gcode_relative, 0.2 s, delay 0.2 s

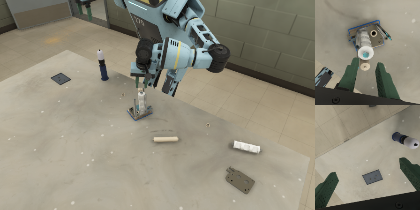R 357 -243 361, 0 0 -100, 0 100 0, 110. L 384 329 193, 2 -17 -99, 81 -58 11, 31. Base. Camera 879 1043 853, -47 -57 -67, -77 64 0

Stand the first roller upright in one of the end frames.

T2 G91 G1 X0.5 Y-1.4 Z-1.8 A2.8 B0.2 C-1.7 S30.8
